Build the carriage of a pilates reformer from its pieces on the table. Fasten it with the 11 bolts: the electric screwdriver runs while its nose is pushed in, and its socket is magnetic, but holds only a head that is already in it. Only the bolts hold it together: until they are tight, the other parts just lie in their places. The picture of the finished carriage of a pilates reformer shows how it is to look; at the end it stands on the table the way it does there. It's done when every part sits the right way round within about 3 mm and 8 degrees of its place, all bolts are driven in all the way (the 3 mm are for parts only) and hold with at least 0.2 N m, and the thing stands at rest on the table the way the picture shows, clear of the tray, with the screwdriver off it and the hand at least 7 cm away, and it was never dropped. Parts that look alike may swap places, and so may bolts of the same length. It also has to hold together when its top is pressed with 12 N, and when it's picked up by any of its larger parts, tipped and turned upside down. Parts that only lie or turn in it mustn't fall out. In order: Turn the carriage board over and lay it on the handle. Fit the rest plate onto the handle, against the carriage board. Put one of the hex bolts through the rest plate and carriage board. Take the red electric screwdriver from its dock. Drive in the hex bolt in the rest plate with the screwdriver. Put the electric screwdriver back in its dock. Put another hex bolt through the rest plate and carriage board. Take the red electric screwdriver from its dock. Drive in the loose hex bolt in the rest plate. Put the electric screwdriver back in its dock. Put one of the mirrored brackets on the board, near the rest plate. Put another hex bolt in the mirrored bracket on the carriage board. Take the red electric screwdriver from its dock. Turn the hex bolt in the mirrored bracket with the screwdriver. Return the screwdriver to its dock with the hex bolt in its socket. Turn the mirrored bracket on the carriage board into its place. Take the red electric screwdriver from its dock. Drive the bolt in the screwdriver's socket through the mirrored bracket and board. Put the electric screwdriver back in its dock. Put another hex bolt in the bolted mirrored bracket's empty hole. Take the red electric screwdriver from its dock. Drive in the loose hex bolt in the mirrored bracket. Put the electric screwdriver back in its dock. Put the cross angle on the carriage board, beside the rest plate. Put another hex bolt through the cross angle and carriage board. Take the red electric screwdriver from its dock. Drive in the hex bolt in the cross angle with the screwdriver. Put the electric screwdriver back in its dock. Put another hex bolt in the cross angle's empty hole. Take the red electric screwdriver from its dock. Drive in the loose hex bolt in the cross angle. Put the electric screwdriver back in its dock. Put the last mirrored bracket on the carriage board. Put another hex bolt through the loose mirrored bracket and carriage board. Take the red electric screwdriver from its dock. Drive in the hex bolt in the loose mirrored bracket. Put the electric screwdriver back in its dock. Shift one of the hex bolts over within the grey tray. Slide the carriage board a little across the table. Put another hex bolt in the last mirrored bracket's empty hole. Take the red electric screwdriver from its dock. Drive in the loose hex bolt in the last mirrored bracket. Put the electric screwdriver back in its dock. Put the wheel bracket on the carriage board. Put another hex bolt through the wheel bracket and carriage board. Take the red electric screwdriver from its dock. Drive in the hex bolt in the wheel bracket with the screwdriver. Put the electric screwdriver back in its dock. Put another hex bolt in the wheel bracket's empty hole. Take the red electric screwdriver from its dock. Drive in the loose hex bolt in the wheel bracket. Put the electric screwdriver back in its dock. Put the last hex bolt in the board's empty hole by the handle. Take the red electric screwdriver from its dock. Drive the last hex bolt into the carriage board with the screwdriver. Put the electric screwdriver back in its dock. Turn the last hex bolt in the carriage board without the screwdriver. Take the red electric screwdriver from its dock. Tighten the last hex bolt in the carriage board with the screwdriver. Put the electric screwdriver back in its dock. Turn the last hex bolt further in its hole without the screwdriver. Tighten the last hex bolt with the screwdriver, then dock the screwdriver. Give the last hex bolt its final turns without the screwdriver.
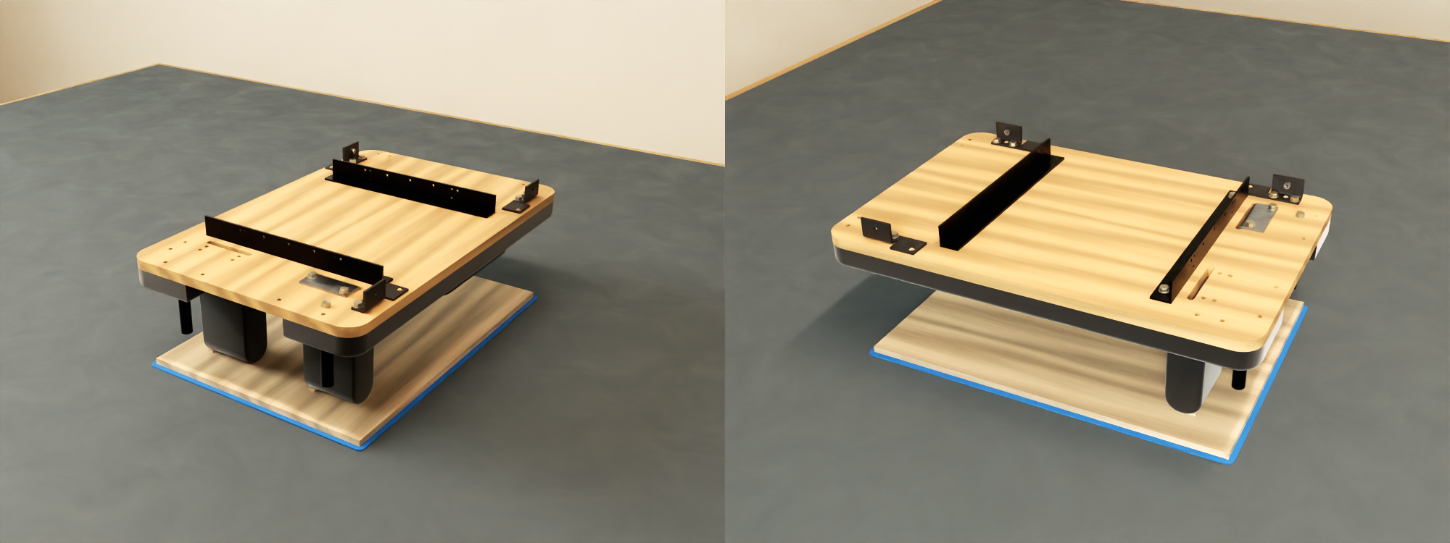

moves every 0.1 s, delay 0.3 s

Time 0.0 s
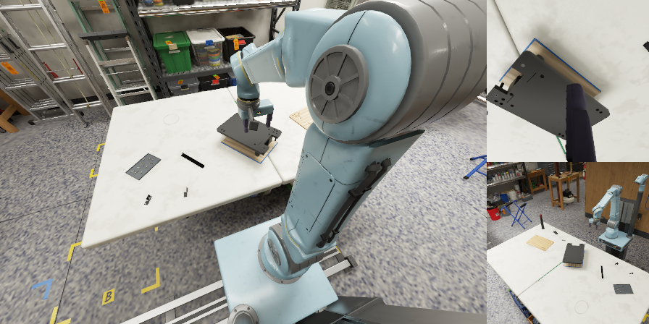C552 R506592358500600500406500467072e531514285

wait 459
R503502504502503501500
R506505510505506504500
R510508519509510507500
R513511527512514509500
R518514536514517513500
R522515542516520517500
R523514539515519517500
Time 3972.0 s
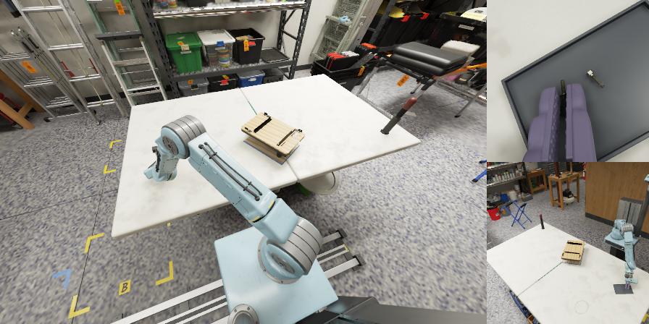C552 R391670382447557563576500565007e462575332

hold
R500500500
R500499500
R500498500
R499495501
R499495501
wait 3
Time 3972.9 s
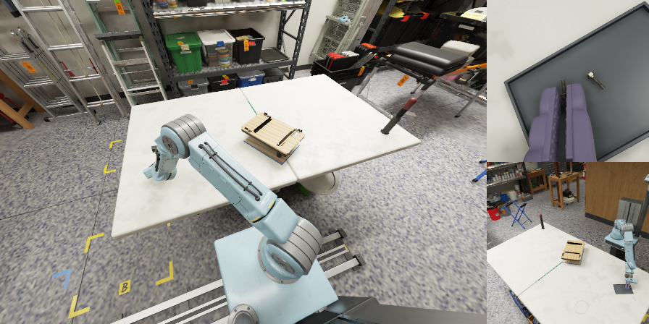C552 R390668382447557563576500565007e462574332

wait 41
R500501500
R501502500
hold
R500501500
R499501500
R499502500
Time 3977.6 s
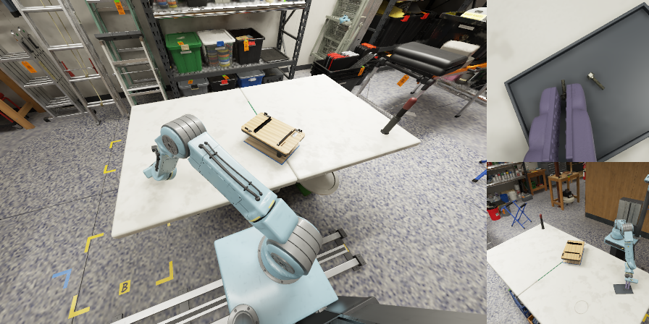C552 R391669382447557563576500565007e462574332

R500502500
hold
R500501500
hold
R500501500
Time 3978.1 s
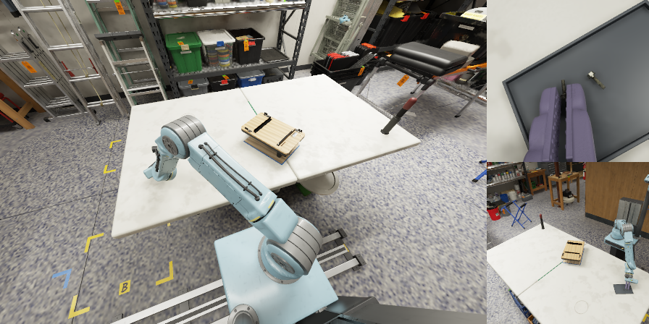C552 R390670382447557563576500565007e462575332

R500501500
R500500500
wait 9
R500500500500500500504
hold
hold
hold
hold
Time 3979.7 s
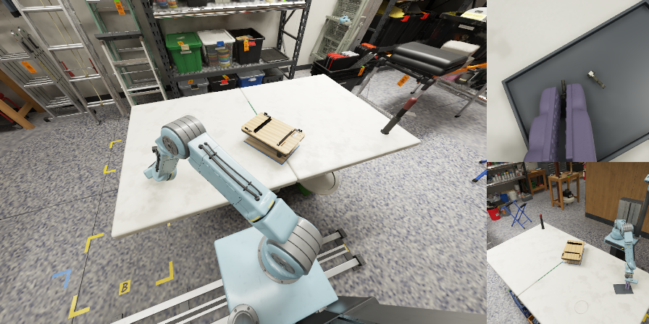C552 R390670382447557563576500565007e462575332

R500499500
R501498499
R501497499
R501495500
R501495501
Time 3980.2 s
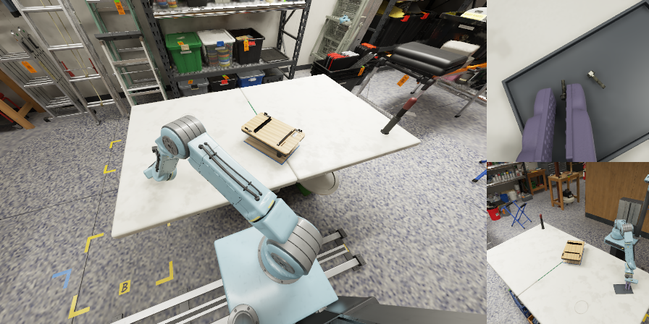C552 R390670382447557563576500565011e462575332

R501495501
R500497501
hold
hold
hold
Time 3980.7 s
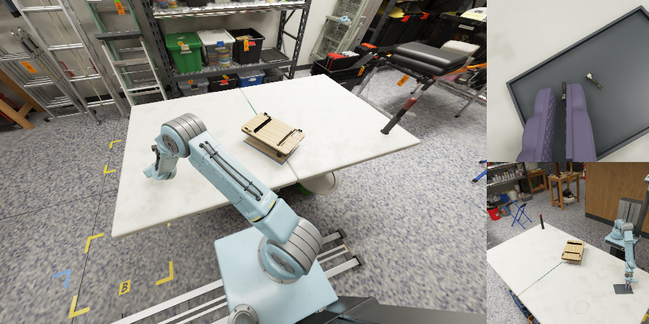C552 R391667382447557563576500565011e463573332

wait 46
R499502500
R499503500500499500500
R499504500
R500504501
R500504501
hold
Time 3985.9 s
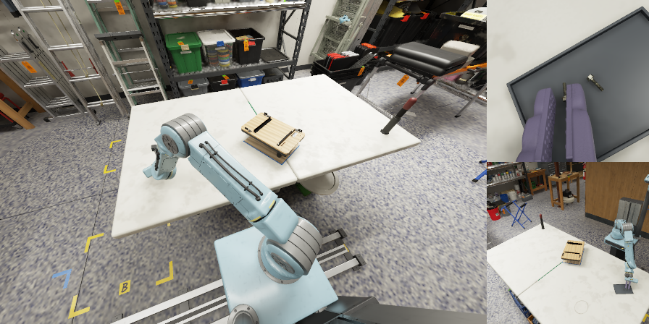C552 R391668382446557562576500565011e463573332

R500501500
R500501500
R500502500
hold
R500502500
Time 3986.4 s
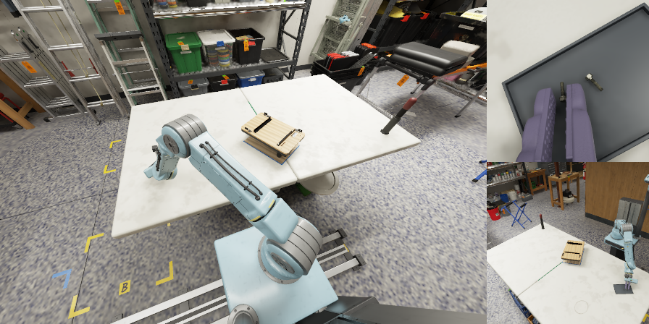C552 R391669383446557562576500565011e463575333

hold
R500500500
hold
hold
hold
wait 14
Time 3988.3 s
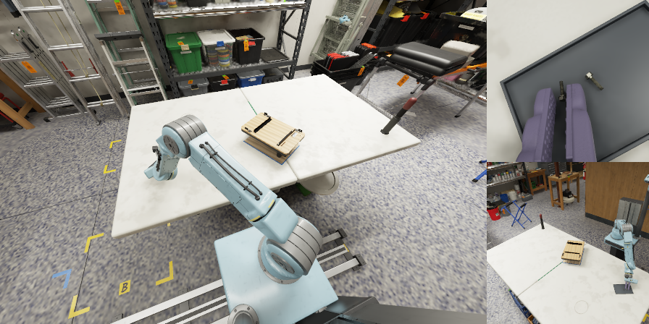C552 R391670383446557562576500565011e462575333

hold
R499501500
hold
hold
R499501499500500500497
hold
R500501500500499500497
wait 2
R500500500
R500499500
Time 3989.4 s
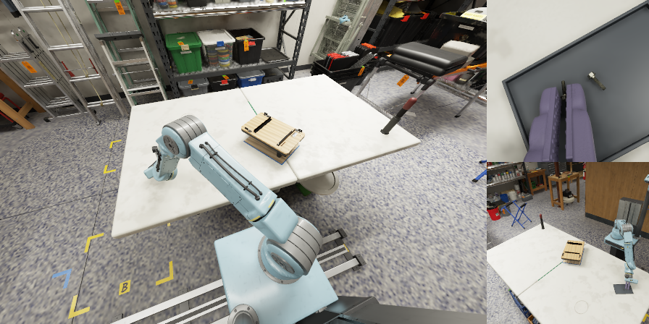C552 R390670382446557562575500566007e462575333

R500498500
R500497500
R500496499
R500496499
hold
hold
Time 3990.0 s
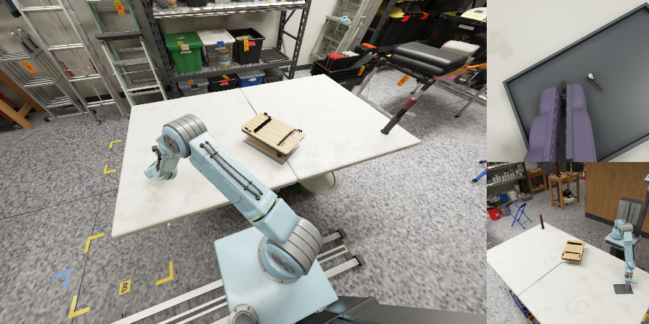C552 R391669382446557562575500566007e463575333

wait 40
R500497500
R500490501499501500500
R504486503497503502500
R512486507492508506500
R521489512487513509500
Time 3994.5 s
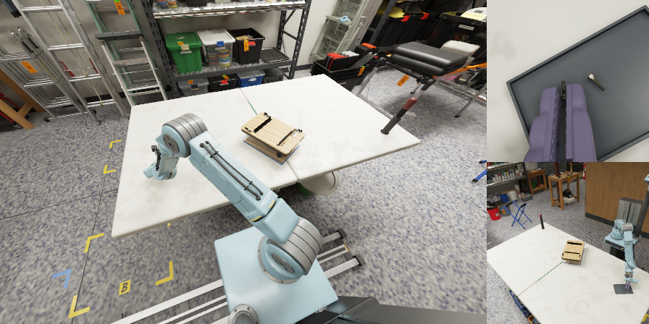C552 R391668382446557562575500566007e463573332

R527491516483517511500
R530494517482520512500
R532495518481522512500
R531495518481523512500
R531495518483523512500
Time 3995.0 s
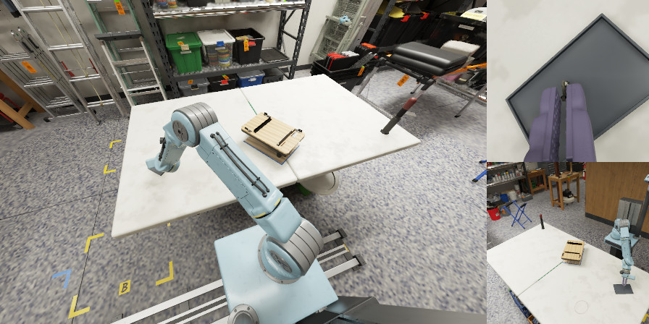C552 R399661387450562561585521549007e472567337

R532495519484524512500
R532494519484524512500
R533494518484525512500
R534493519485526512500
R533494519486526511500
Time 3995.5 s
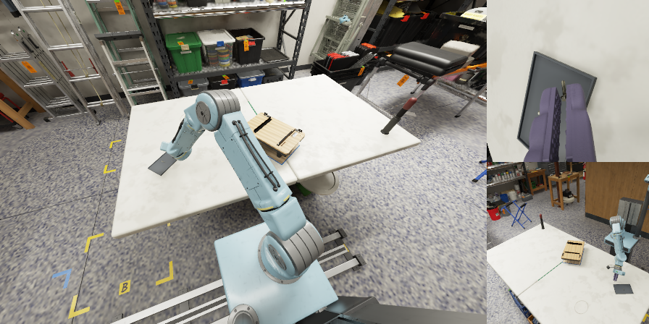C552 R416658397460571558586550498007e486562345

R533495519486527511500
R532495519487527510500
R532493519488527510500
R532493518489528510500
R533494518490528509500
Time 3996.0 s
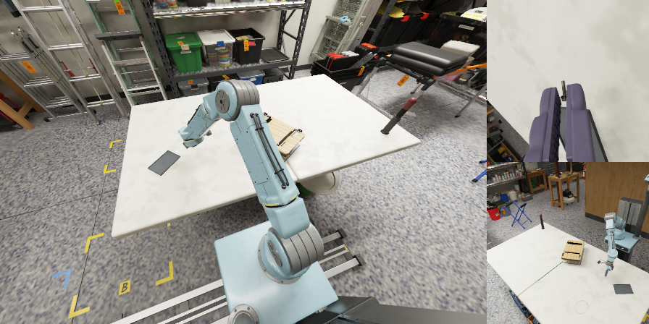C552 R435655407471579554559559445007e499558349

R533495519491529509500
R533495519491529509500
R533495518492529508500
R533495518493529508500
R532494517494530508500e516502505
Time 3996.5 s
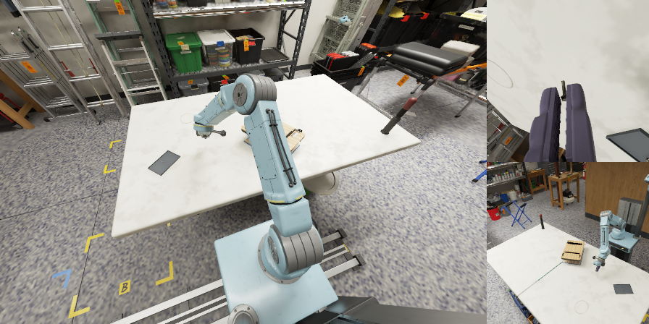C552 R453652417483585550508551415007e510556353

R533493516494531507500
R532494516495530507500
R533494518496530507500
R535495520497531506500
R534495519498531506500
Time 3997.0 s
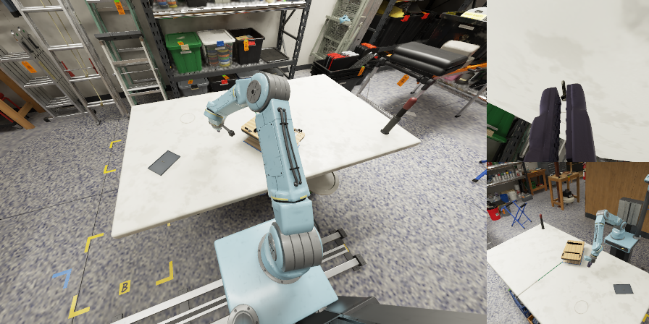C552 R471648426496590544452537420007e519557355

R534494519499531506500
R535494519500532505500e507507506
R533495518500531504500
R533495517501531504500
R533494517502531504500
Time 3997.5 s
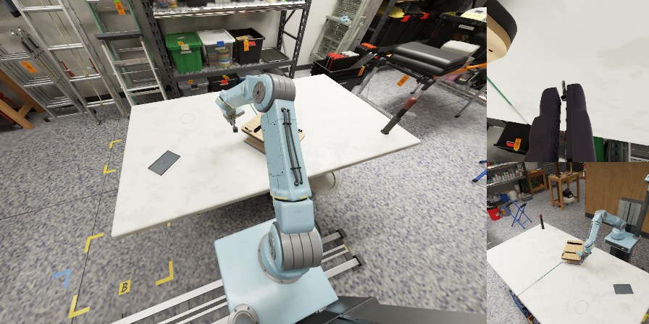C552 R489645436508592538411524460007e523559357

R532495517503531504500
R532496519504532504500
R532495519505531503500
R534494519505531502500
R533493519506530502500
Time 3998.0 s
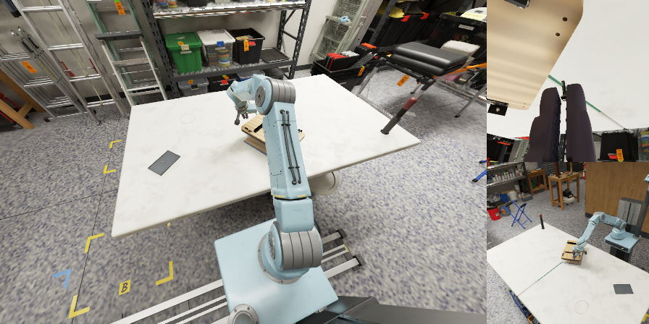C552 R508642446521593531403516519007e525564361

R530493518507529501500
R527494516507526501500
R523496513506521501500
R519498510505517500500
R512501506503511500500
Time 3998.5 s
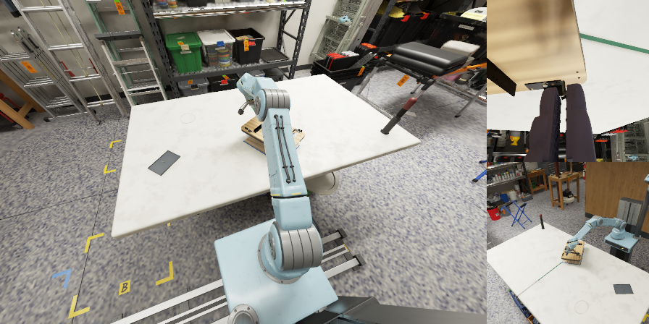C552 R525639456533591525430506571007e525574366

R506504503501506500500
R503505501
R500506500
hold
R500501500501500500500
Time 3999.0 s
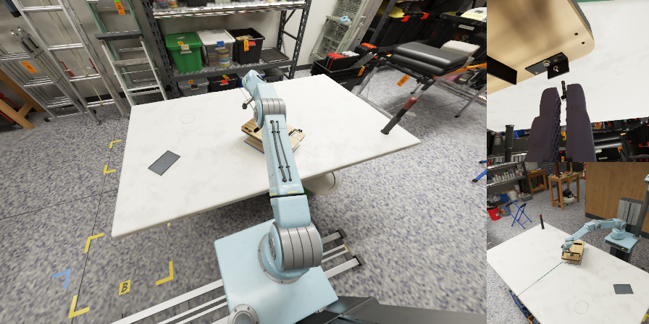C552 R534638461539590521452500587007e525583370

hold
R500500500500500500500
hold
hold
hold
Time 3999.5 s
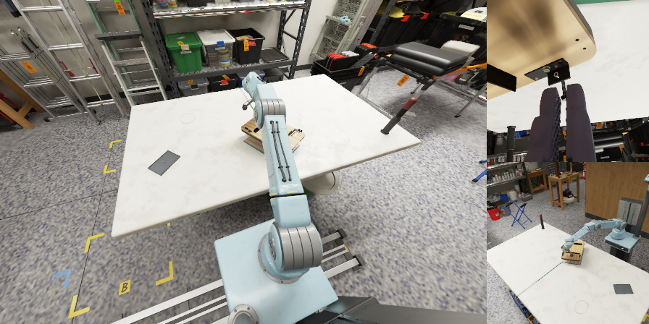C552 R534640461539589522452499588007e525583370

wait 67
R500501500
R499504499
R498508498500500501500
R499507499
R500505500
R500504501
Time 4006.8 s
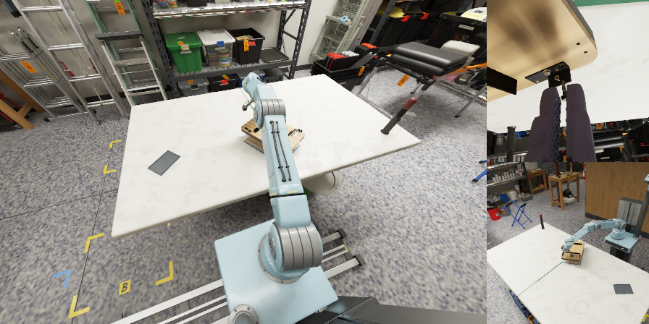C552 R534641460539589522452500588007e525583370

R500503500
hold
hold
hold
hold
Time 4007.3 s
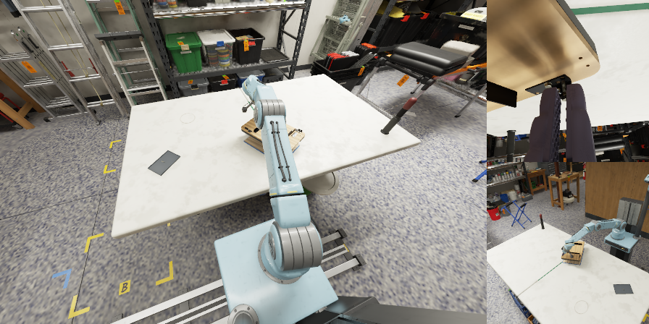C552 R533644460538590522452499588007e525584370

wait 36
R500500501499500501500
R501500501498500503500
hold
hold
hold
hold
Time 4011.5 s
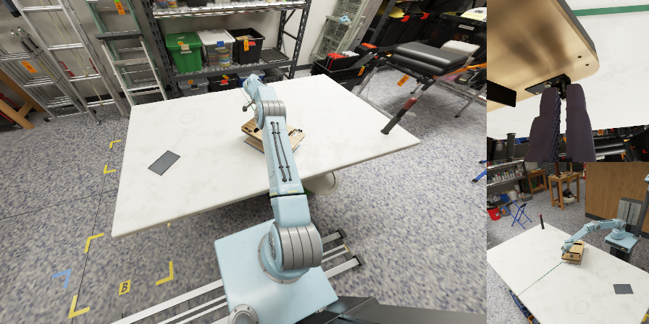C552 R534644460536591520452500588007e526585370

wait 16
R500501500
R500503500
R500506500e503508501
R500507500
R500505500
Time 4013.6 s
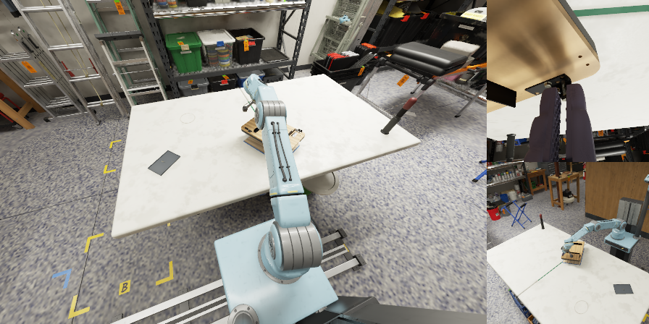C552 R534644460536591520452500588007e526585370

R500500500
hold
hold
hold
hold
hold
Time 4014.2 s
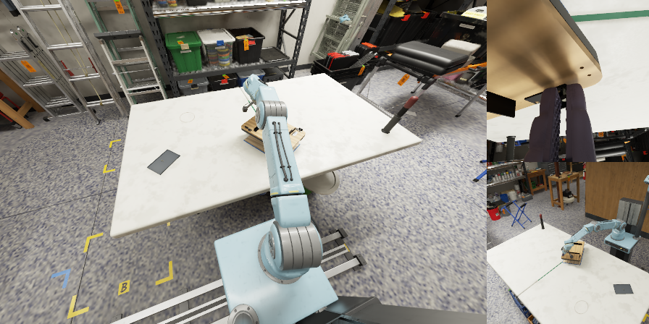C552 R534644460536591520452500588007e527585371

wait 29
R500501500
R500502500
hold
hold
hold
hold
hold
hold
hold
hold
hold
hold
hold
hold
hold
hold
hold
hold
hold
hold
hold
hold
hold
hold
hold
hold
hold
hold
hold
R500500500500500500504
hold
hold
hold
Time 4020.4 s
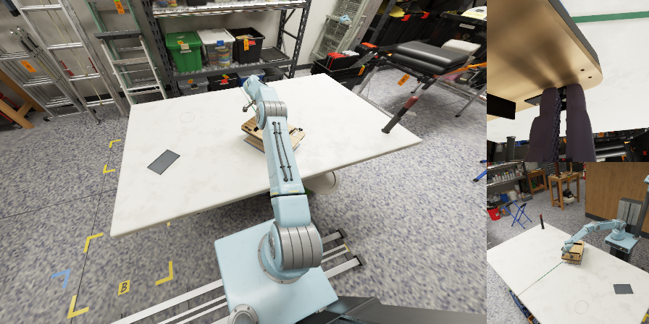C552 R534645460536591520452500588007e527586371

hold
hold
hold
hold
hold
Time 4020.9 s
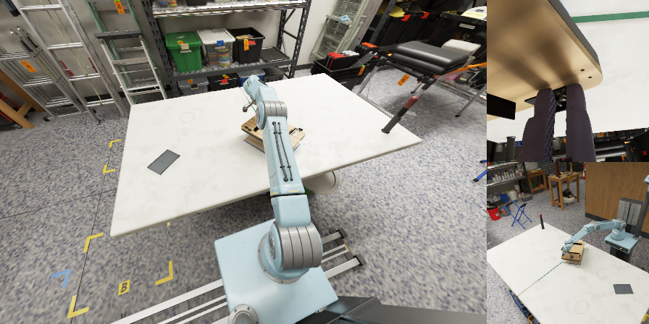C552 R534645460536591520452500588011e527586371

hold
hold
hold
hold
R500499500
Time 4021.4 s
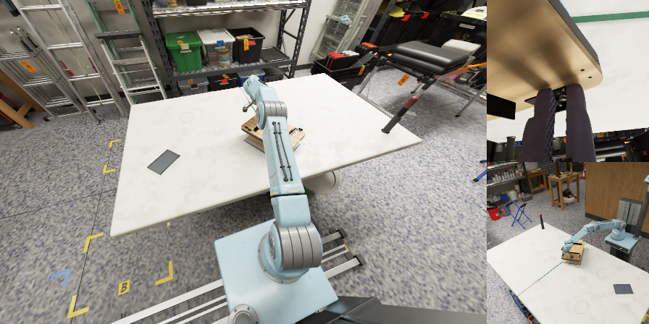C552 R534645460536591520452500588011e527586371

R500495500
R500491500e500492501
R500491500
hold
hold
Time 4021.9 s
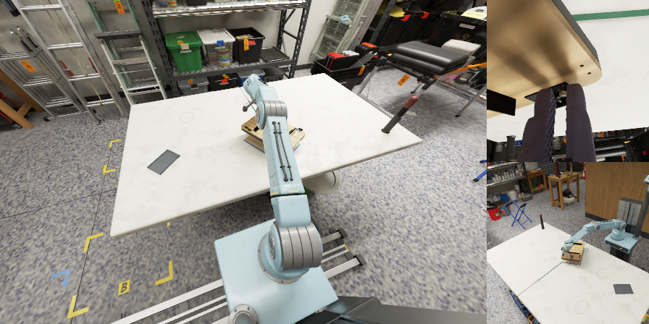C552 R534644460536591520452500588011e527586370

hold
hold
hold
hold
hold
hold
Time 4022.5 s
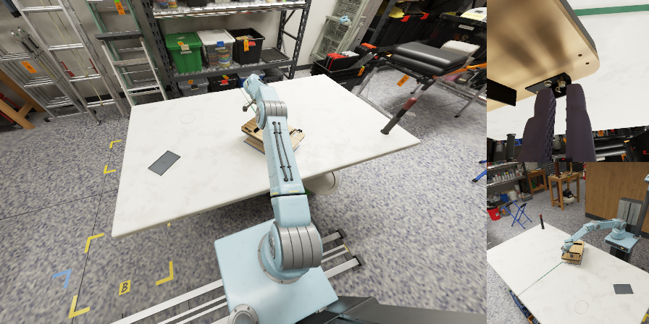C552 R534644460536591520452500588011e527585371

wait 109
R500499500
R500494500
R501488500500501500535
R509483496502505502500
R520481492505510504500
R534480487509516506500
R542483484511521509500
R547484482512524510500
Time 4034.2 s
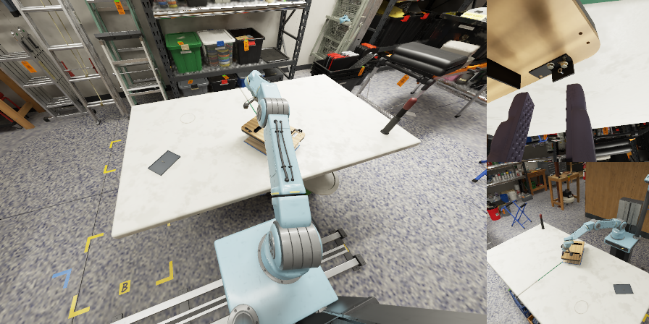C552 R537638459535591520457497590037e528582369

R548485482512525510500
R546486482511524511500
R547485482511524511500
R548486481511524511500
R549487481510525512500e531482480
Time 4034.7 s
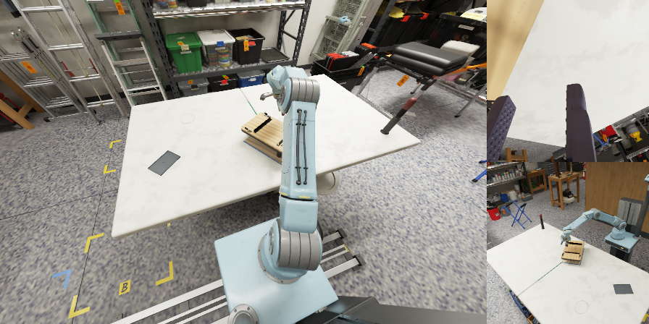C552 R560629450530592526499472596046e543562360

R550487482510525512500
R550487484510524512500
R549487484509524512500
R549487484509524513500
R548486483509524513500
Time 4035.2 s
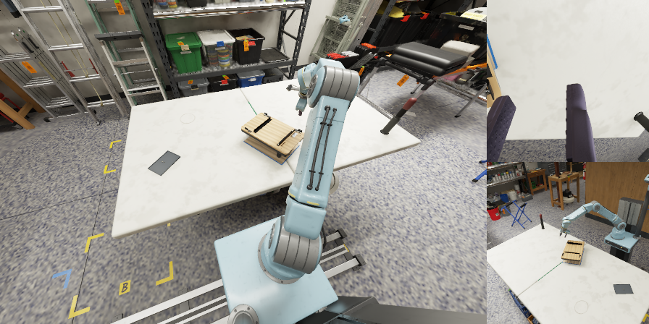C552 R586622440523591533549460577046e558551349

R547484483508524513500
R547484484508524514500
R548485484508524514500e529503485
R548486484507523514500
R548486483507523515500
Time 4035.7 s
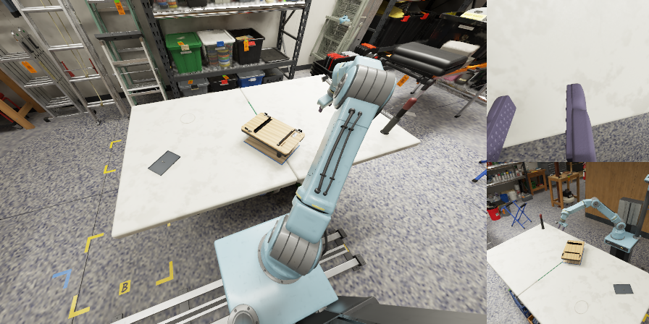C552 R613614431517591539586467538046e571547340

R543488485507521514500
R539489485506520512500
R531491488504516510500
R523493491503511507500
R515496495502506504500
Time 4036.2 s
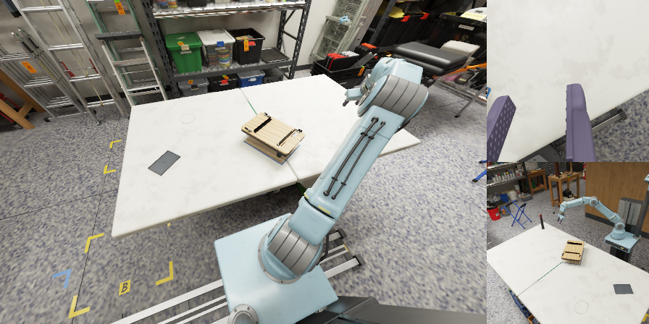C552 R639606422511589545599491494046e586550333

R505498498
hold
hold
hold
hold
